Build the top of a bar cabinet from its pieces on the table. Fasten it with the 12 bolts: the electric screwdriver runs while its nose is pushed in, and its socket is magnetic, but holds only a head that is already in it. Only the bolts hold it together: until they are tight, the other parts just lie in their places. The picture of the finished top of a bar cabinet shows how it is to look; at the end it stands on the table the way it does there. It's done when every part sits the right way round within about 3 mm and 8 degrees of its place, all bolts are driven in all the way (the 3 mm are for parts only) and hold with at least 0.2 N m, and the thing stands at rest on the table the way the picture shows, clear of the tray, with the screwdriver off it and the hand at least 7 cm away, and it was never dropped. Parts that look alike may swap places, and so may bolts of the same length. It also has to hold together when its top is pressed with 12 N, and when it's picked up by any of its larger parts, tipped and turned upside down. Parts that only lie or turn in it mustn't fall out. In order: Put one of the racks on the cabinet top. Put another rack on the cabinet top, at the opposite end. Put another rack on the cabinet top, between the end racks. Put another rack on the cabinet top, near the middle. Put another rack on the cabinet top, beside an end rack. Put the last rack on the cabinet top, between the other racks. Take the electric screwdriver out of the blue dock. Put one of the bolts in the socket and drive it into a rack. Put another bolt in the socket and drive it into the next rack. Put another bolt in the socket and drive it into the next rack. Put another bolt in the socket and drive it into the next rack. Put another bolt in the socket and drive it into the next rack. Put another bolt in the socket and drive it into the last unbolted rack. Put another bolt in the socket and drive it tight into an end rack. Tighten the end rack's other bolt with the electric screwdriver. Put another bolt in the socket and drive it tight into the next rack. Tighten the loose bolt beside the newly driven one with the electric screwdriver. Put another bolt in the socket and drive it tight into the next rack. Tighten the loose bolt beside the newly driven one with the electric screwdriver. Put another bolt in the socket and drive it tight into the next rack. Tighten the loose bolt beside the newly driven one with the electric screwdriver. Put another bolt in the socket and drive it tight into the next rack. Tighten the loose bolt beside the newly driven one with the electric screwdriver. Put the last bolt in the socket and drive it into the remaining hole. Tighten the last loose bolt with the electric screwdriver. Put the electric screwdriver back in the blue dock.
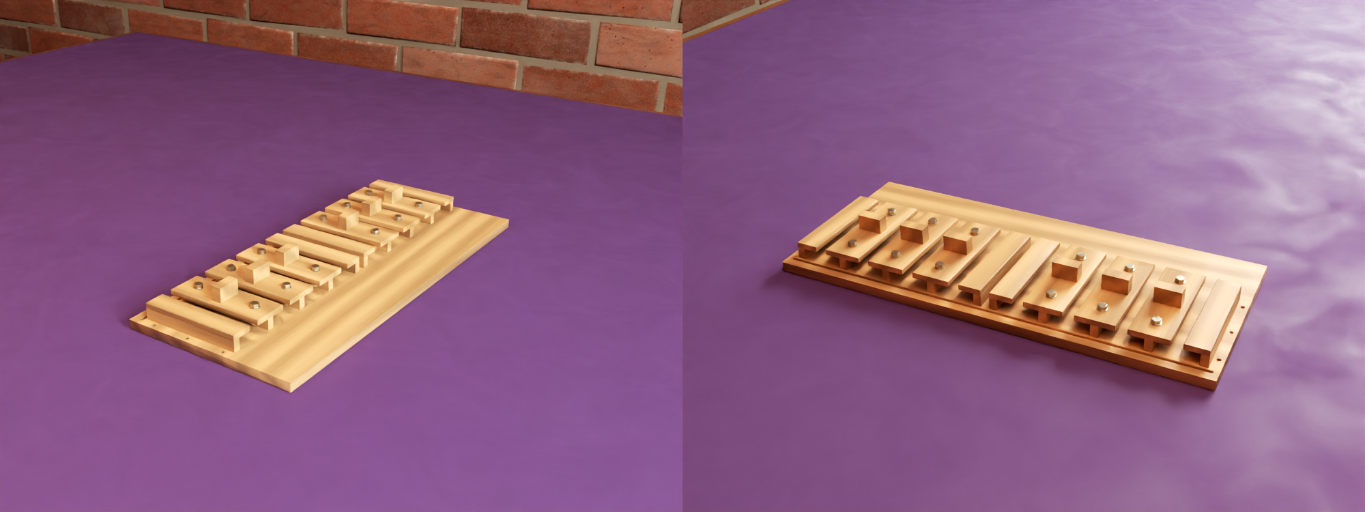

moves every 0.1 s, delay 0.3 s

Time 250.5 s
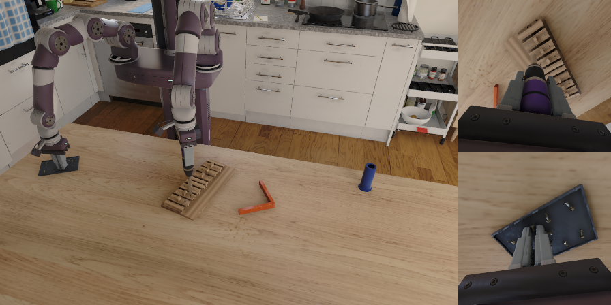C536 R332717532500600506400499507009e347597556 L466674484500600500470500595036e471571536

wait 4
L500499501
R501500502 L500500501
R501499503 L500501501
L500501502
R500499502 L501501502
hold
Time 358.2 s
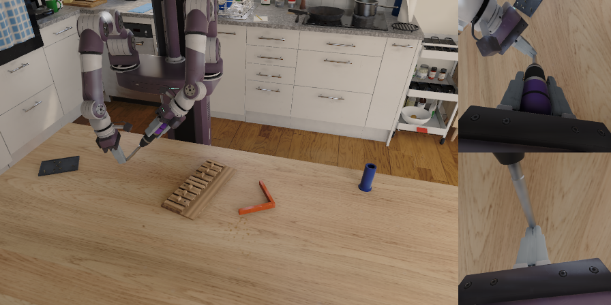C536 R400699516525597502511499401000e385586555 L430671519430571492555561558035e474573563

L500499502488513499500
L500499502488513499500
L500498501488513499500e499499498
L499498501491510499500
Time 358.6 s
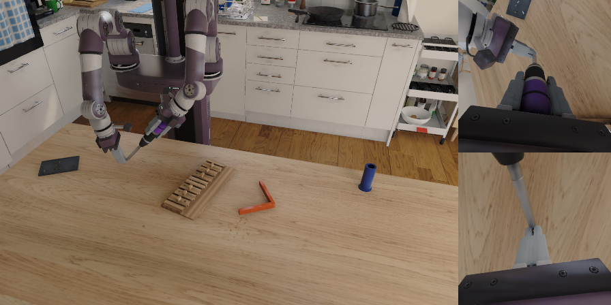C536 R400699516525597502511499401002e385586554 L430671519430571492565568535035e474574564

L499498501495505500500
hold
hold
hold
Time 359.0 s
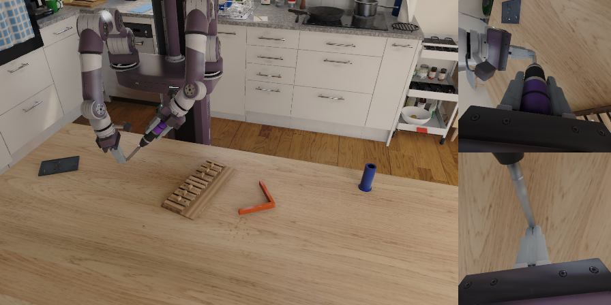C536 R400699516525597502511499401001e385586554 L429671519430571492570570514035e474574564

hold
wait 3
R500499501500500500514
R500500501500500500509
hold
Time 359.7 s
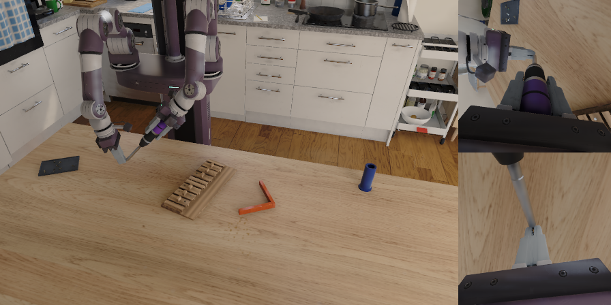C536 R400699516525597502511499401002e385586554 L429671519430571492570570513035e474574564

hold
hold
R498500501
R494503501500499500500
R488506501498493499503 L502498501501499500500
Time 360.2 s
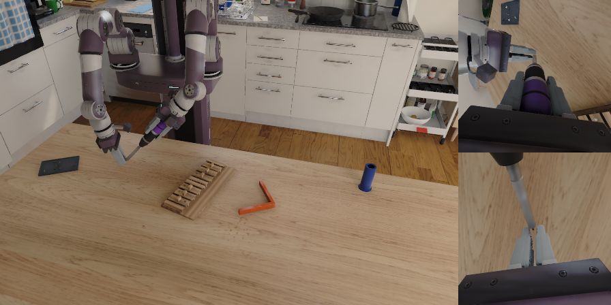C536 R400700516525597502511499401011e385586554 L429671519430571492570571513035e474574564

R481508501495485499500 L504497502502498499500
R474507502492475499495 L506496502504496498500e501492496
R469504504490465499500 L509495501506494497500
R467501505488459500500 L512495501508491496500
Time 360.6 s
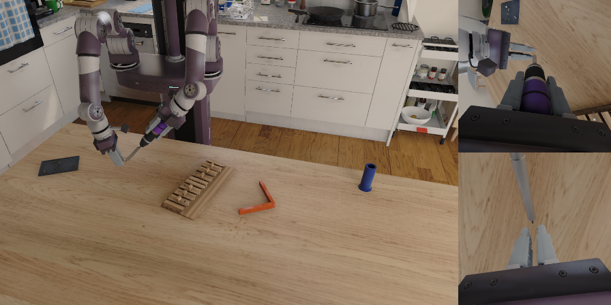C536 R395702516525597502522496402014e382588553 L430671519430571493570570515035e474573564

R467501507487456500500 L515495501510489495500
R468499507486454500500 L518493501512487495500
R468499508486454500500 L519493501512486494500
R468499508486454501500 L519494500512485494500
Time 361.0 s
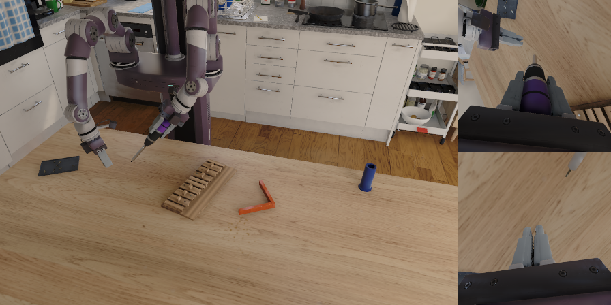C536 R381703517526597500570481431007e373590555 L435669519436576493571563531035e475569563

R468499508486455501500 L518494500512484494500
R468499509486455501500 L519494500511484494500
R468499510486454502500 L519494501510484493500
R468500511486454502500 L519494501510483493500
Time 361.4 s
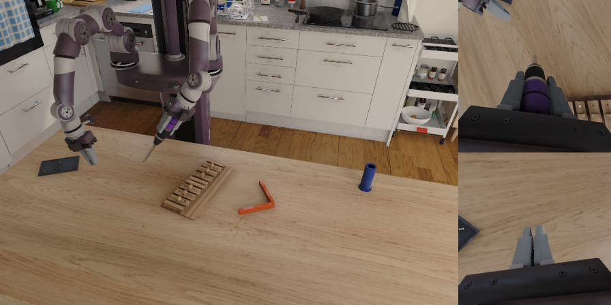C536 R368703520526596498596473494007e364590558 L443667519444583494566549557035e477564564

R468499512486455502500 L518494501510483494500
R467499512486455502500 L519495501510483494500
R467499513487456503500 L519496501509483493500
R467502513488461503500 L518496501508482493500
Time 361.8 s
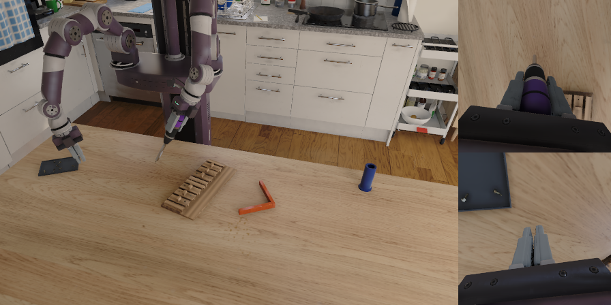C536 R354703524527596496578481559007e356591563 L451666519454589495554533578035e478559564

R467506512490468503500 L518496501508482493500
R469511511493479502500 L518496502507482493500
R473515509497489501500 L518496501507482493500
R480515507499496501500 L518496501506482493500
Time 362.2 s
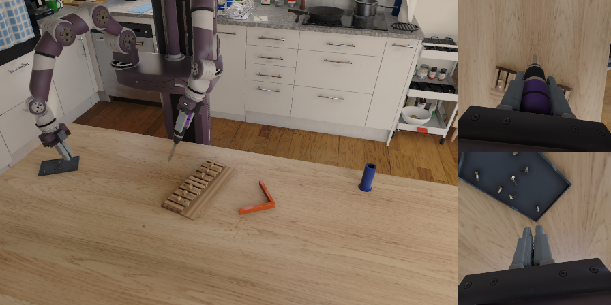C536 R340705529527596494534496594007e348594568 L459664519464593496534517592035e479556565

R486511504 L518497502506482493500
R493506503 L518497501505481493500
L519497501505481493500
L519498500504481493500
